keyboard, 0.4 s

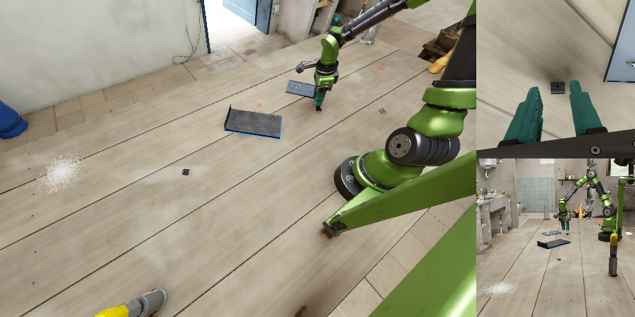R 329 475 575, 16 99 -2, 11 1 99, 34. Camera 531, 0 85 52, 100 0 0

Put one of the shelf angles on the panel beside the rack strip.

> d7 f16 w1 e8
